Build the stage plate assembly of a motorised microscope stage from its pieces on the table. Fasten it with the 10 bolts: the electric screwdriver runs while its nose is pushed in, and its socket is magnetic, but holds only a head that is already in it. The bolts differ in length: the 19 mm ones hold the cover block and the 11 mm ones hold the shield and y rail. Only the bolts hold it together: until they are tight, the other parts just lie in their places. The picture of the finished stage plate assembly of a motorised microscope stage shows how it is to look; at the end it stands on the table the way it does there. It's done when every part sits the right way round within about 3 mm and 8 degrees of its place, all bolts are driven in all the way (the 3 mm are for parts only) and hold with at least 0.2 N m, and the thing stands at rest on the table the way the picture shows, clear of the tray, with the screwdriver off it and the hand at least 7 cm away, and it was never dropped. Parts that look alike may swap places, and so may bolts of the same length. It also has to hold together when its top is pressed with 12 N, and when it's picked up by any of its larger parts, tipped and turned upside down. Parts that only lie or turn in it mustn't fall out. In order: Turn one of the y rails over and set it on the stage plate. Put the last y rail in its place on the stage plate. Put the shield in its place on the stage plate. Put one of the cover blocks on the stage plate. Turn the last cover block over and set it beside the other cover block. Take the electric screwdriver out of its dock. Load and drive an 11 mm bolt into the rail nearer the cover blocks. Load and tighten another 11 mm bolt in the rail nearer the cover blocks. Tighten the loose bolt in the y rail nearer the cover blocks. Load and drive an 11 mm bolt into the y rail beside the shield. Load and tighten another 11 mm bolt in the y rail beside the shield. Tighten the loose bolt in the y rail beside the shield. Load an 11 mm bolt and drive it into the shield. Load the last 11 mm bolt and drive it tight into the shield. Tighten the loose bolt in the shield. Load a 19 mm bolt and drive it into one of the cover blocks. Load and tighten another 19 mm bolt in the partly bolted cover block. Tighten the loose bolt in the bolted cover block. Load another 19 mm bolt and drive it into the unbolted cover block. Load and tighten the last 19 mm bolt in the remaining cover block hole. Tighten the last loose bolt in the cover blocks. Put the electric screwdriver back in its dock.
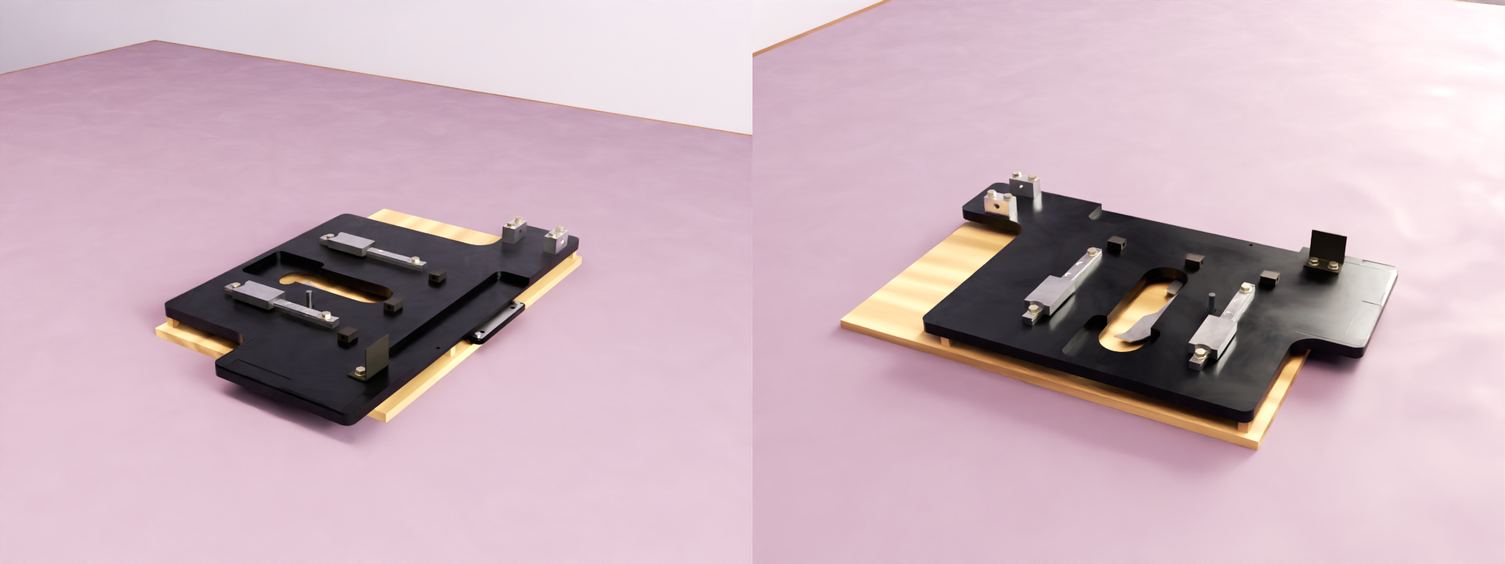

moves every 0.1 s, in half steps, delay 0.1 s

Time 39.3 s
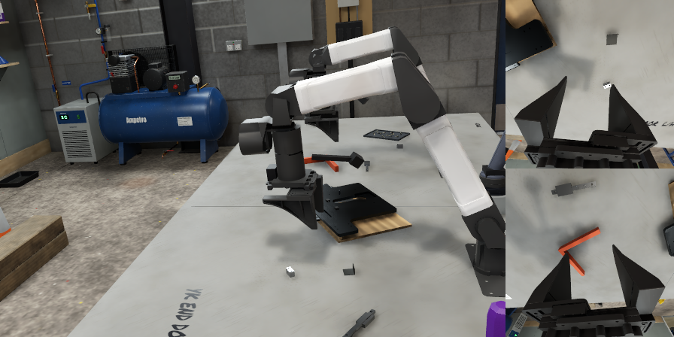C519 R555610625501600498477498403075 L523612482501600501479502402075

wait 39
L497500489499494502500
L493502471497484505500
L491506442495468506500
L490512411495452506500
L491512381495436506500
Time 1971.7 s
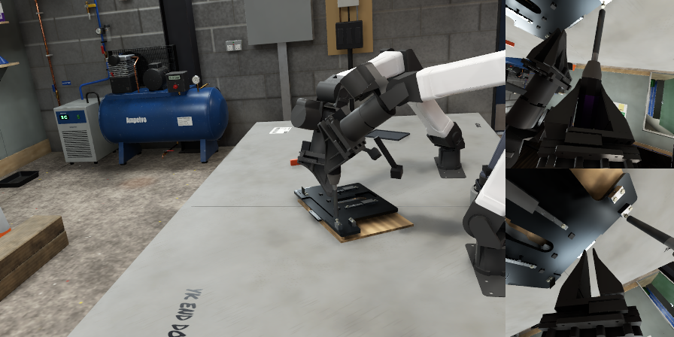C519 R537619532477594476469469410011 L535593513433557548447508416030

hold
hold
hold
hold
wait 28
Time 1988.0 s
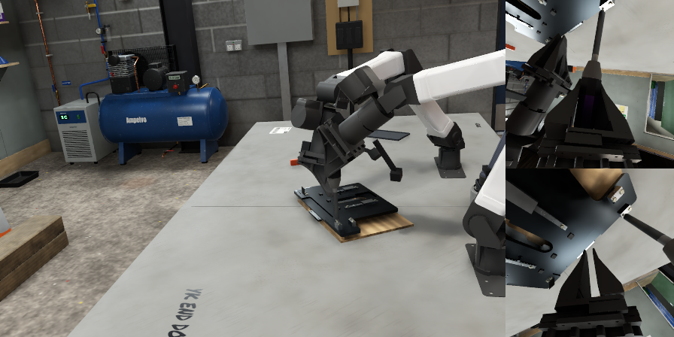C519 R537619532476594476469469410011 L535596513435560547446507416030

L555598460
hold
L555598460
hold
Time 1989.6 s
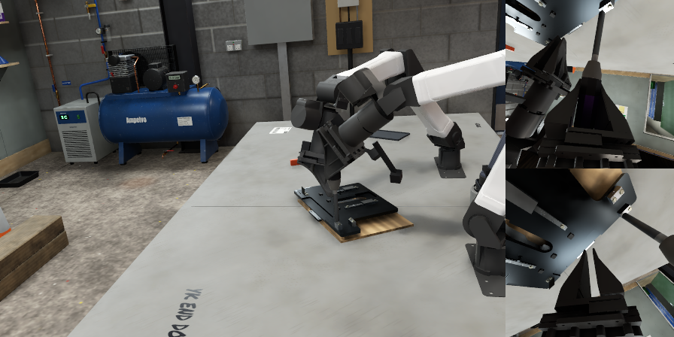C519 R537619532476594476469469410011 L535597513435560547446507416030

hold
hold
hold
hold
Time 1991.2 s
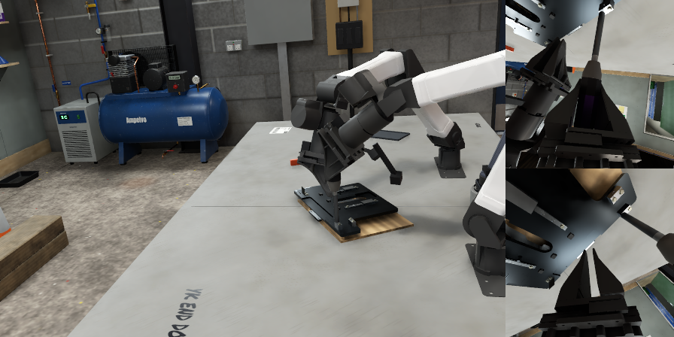C519 R537619532476594476469469410011 L535598513435560547447507416030

hold
hold
hold
L557600460
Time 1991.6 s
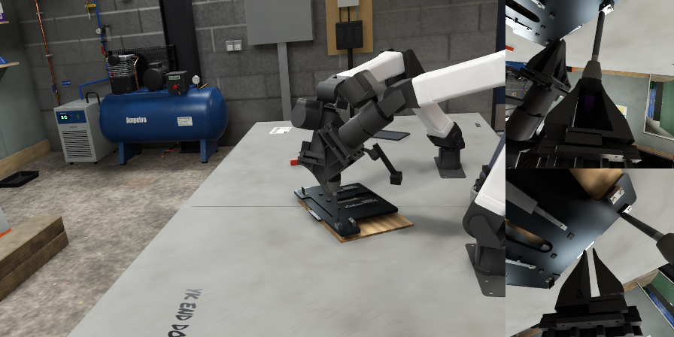C519 R537619532476594476469469410011 L535598513435560546447508416030

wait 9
L553596461475502466500
L536562474482502476500
L514522492493502490500
L499492502501502502500
L484466511508502512500
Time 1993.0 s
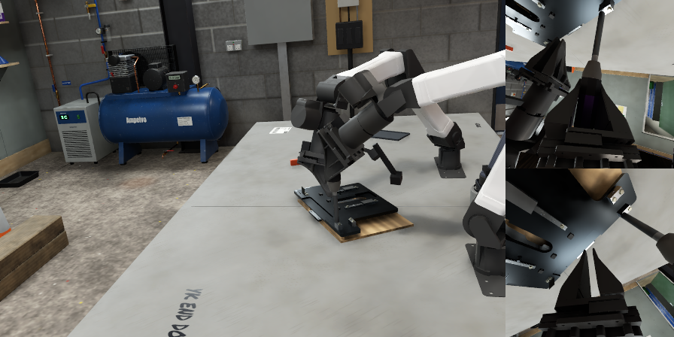C519 R537619532476594476469469410011 L535598513434560546447508415030

L481464512508502514500
L481466512
hold
L483468513
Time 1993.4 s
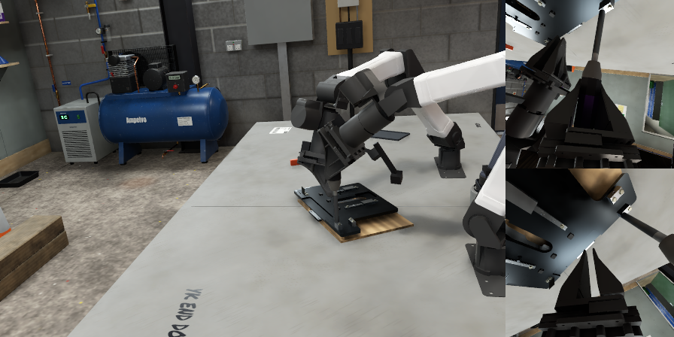C519 R537619532476594476469469410011 L534596513434558547447508415030

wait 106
R492506500 L481464512
R499484517499500502500 L478442511508504512500
R506460542495498504500 L473418506508502514500
R517450576496496501500 L464396490508496514500
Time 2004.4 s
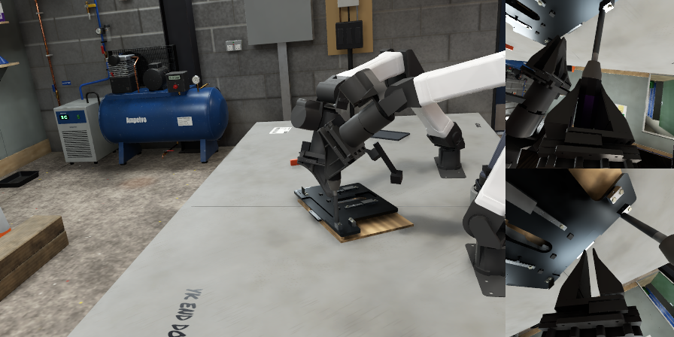C519 R536619532476594476469469410011 L534596513434559547447508415030

R525440611500496500519 L450380465509486516500
R518432643506496505500 L426378426506470521500
R516438658512494505500 L416406394504458520500
R532458662517490501500 L418440368500452513500
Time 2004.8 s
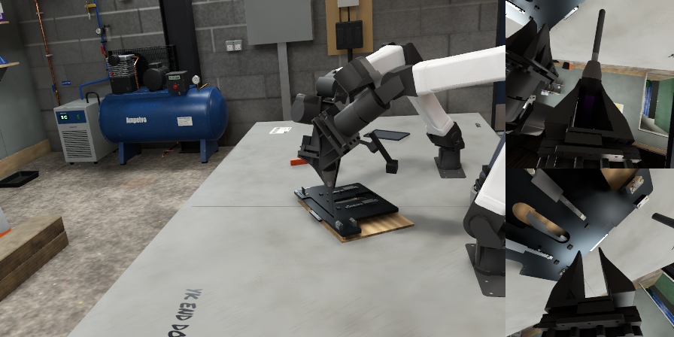C519 R538616544477595477468470410030 L529587509430557544452509413030

R550476658521486494500 L425458354497448509500
R566486656524482489500 L431458347497448509500
R577486652523480487500 L437448346498448513500
R585482652521480487500 L446440343498448515500
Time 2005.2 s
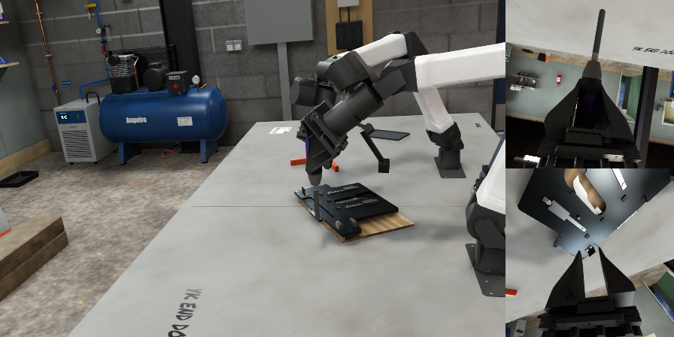C519 R540612565477596483468476408030 L520585489422557525474508404030

R592478652519480488500 L456436340496448516500
R597478650519480486500 L468436338496448516500
R600478645519478486500 L479442341496450514500
R604480638518476482500 L494448341495450512500
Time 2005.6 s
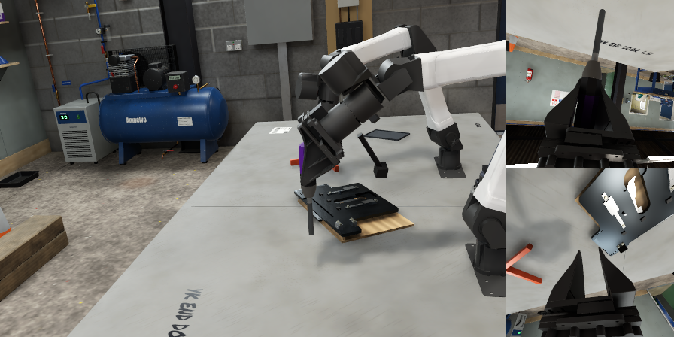C519 R550610586484598490472485405030 L515582467417556504500507400030

R610480630515476481500 L505452342495450512500
R612480617513476479500 L513450342495450510500
R614480601509478481500 L520446339493448512500
R609484584507478481500 L527442341493448512500
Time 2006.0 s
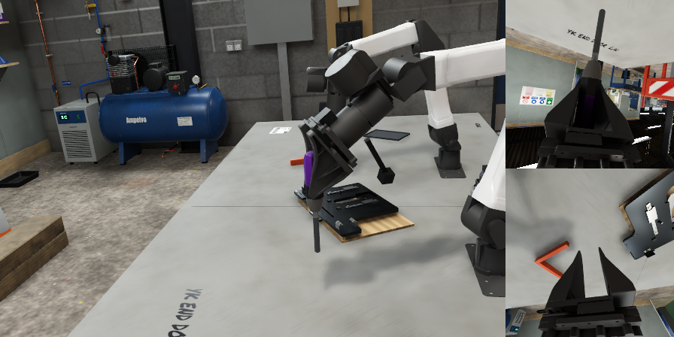C519 R562609604491599495477493403030 L516580444419556483524506403030

R598486569506480484500 L537440345491448513500
R583490554504482486500 L548444348491448511500
R569492542505484488500 L555446350491448511500
R555494531503486491500 L566448351490448509500
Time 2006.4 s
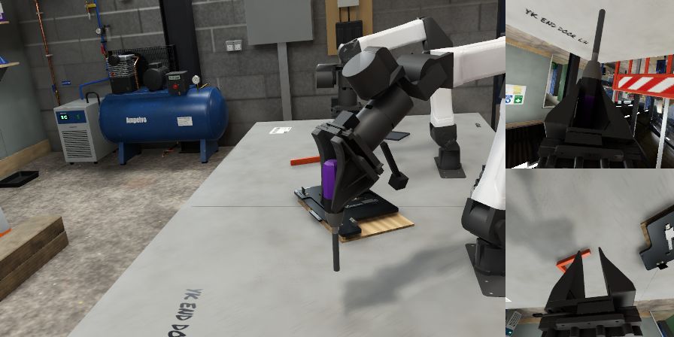C519 R574607615498600497482496402030 L522578423426556463547505412030

R544494520 L575450352490448509500
R534494515502492493500 L584448356490450509500
L591446360490450509500
R519496509 L601446369490450507500
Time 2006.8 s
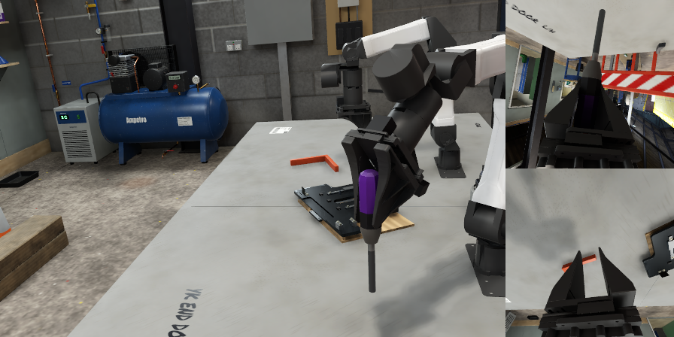C519 R579607618501600497487497401030 L533576403437556445568504427030

L604448381488454508500
L603450398488458508500
L599454414487462506500
L587454430487466506500
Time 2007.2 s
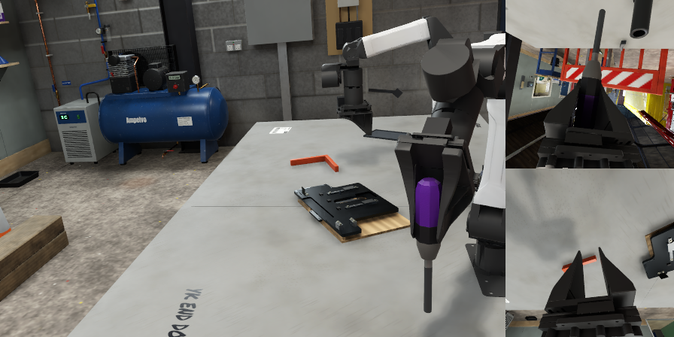C519 R580606618502600497488497401030 L549574386453555431584504446030

L574454440487472506500
L556454452487478504500
L544454460487482504500
L531454465487486506500
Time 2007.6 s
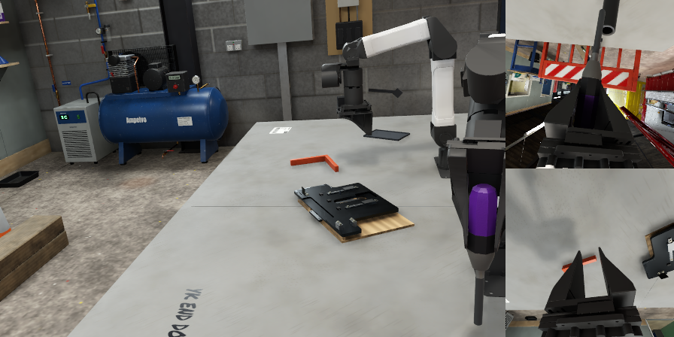C519 R580606618502600497488497401030 L562574378464555425591504460030

L525454472
L516456476487492506500
hold
hold
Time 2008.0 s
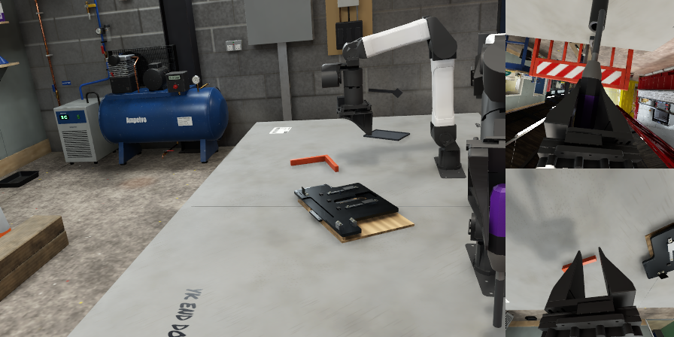C519 R580606618502600497488497401030 L567574376469555423594504465030

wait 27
L490452474485500507500
L476440455483500512500
L460436435481502514500
L449440419
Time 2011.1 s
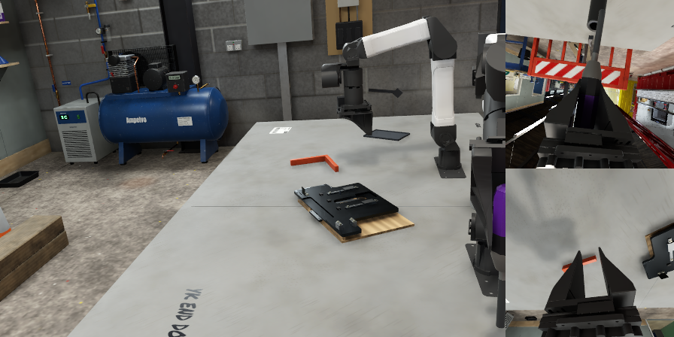C519 R580607618502600497488497401030 L567573375469555423594504465030

L442450411481504514500
L441458407
L447480416483502513500
L455512432487502512500
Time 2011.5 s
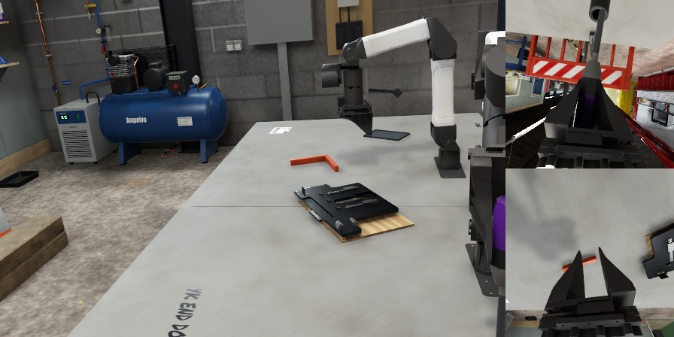C519 R580607618502600497488497401030 L562574367468556423593504465030

L469524453484502511500
L482520468480504510500
L489534476
L491552476485504507500
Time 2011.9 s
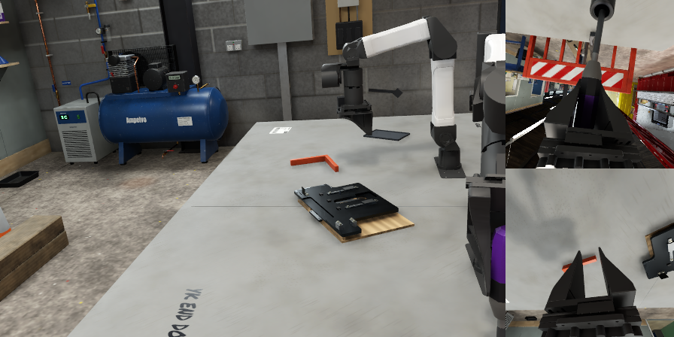C519 R580607618502600497488497401030 L559580360468556423594505465030

L489550472483504507500
L486542469
L488534468
L486522469
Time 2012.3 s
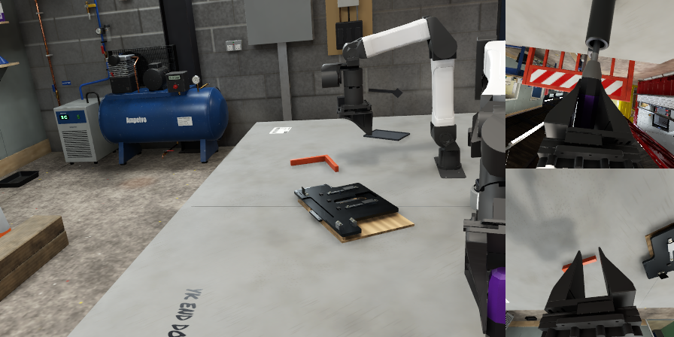C519 R580607618502600497488497401030 L560593361469558425594505465030

L487508471
L488492472
L488482472
hold
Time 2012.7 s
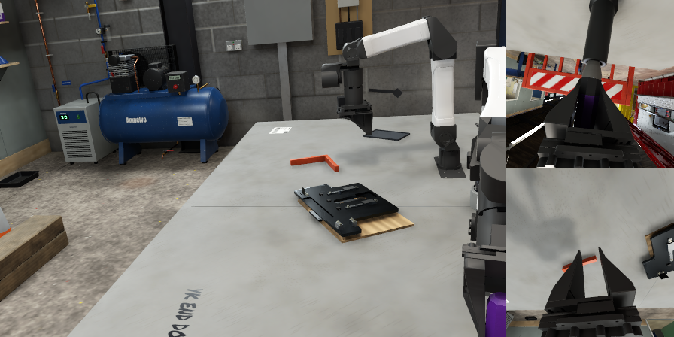C519 R580607618502600497488497401030 L560600360468557424593505465030

hold
hold
hold
L492482481
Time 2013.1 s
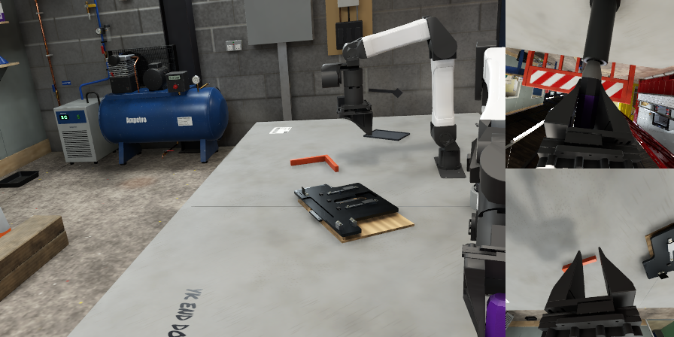C519 R580607618502600497488497401030 L560600359468556423593505465030

L492482481489504503500
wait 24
L491474484485502507500
L492460486481504508500
L492456488478504509500
L494458487
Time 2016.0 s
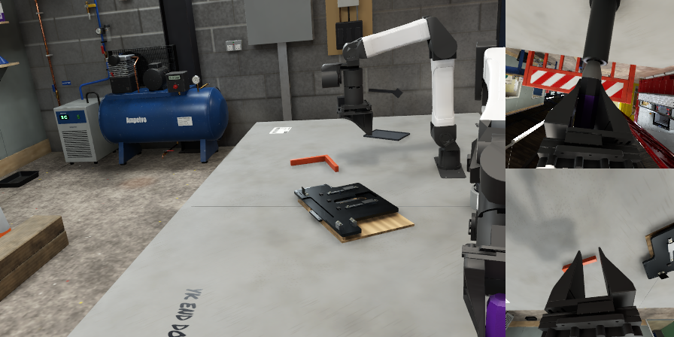C519 R580607618502600497488497401030 L560600359468555423593505464030

L494458487
L496456487
L496454487
hold
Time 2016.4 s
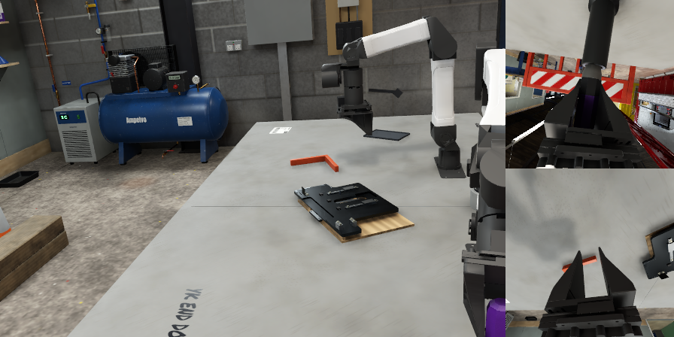C519 R580607618502600497488497401030 L560601360468555423593505464030

hold
hold
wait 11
L495458489483502507500
L495466491487502506514
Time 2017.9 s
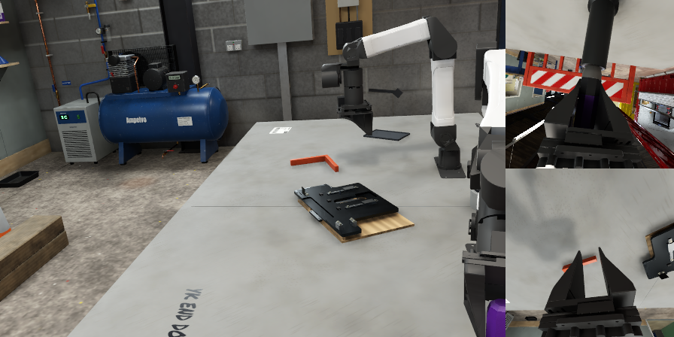C519 R580607618502600497488497401030 L560601360467554423593505464030

L496474495491502505503
L497482497493502504523
L501494502498502501500
L503502503502500499500
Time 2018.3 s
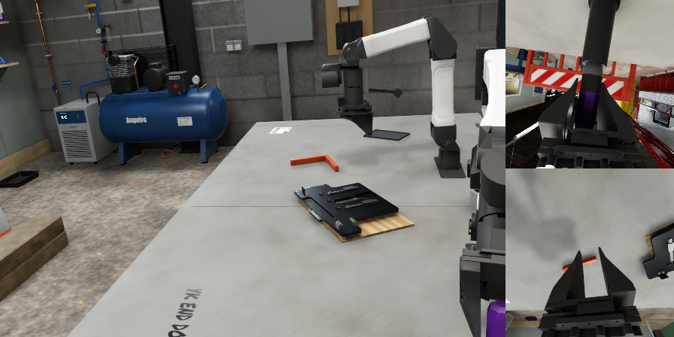C519 R580607618502600497488497401030 L560601359467553422593505464050

L504504505
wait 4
L502504506
hold
hold
L507498517
L514490531504502499500
L517478551
L523468570506500500500
L524464579
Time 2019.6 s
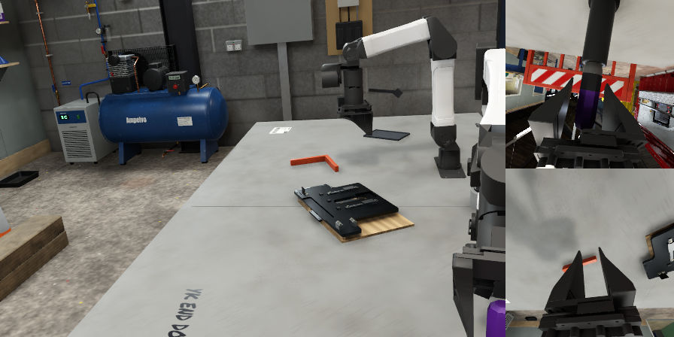C519 R580607618502600497488497401030 L561600360467553422593504464055

L524468579508500500500
L524484572
L522500565
L519512555
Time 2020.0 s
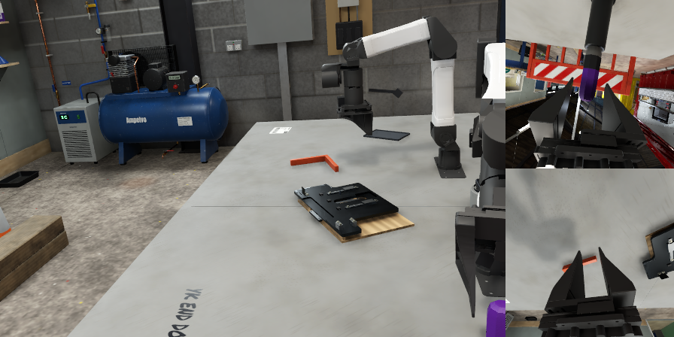C519 R580607618502600497488497401030 L563591368466551421593505464055

L514518548513502496500
L512520538
hold
hold
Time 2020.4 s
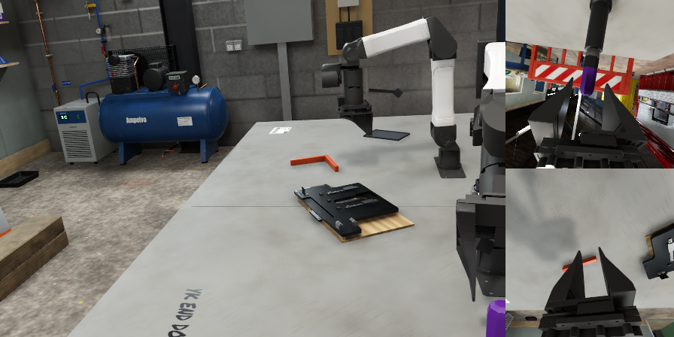C519 R580607618502600497488497401030 L565590373467553422593505464055

hold
hold
hold
hold
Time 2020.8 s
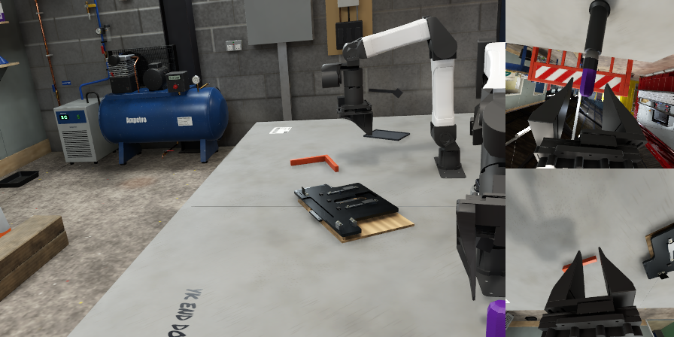C519 R580607618502600497488497401030 L566591374467554422593505464055

hold
hold
hold
hold
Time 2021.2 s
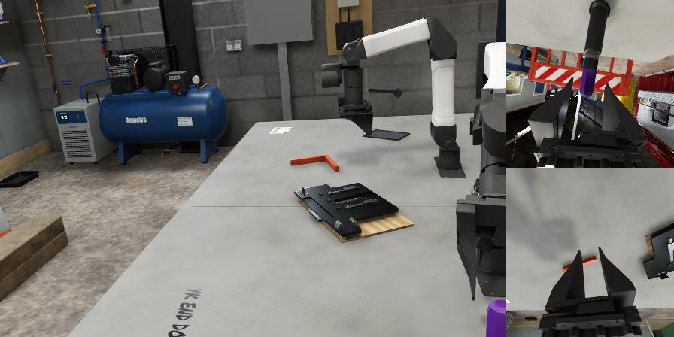C519 R580607618502600497488497401030 L566591374467554423593505464055

hold
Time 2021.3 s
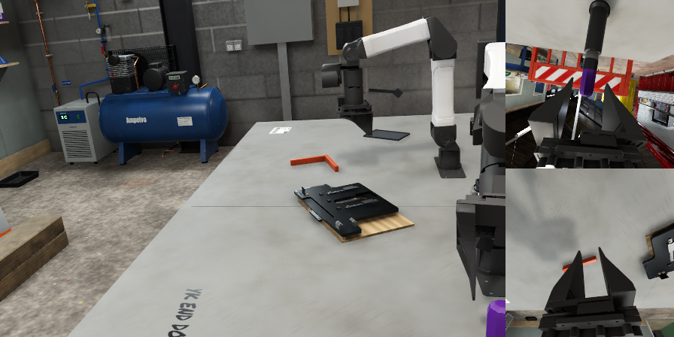C519 R580607618502600497488497401030 L566591374467554423593505464055

hold
hold
hold
hold
hold
hold
hold
hold
L501512516
done
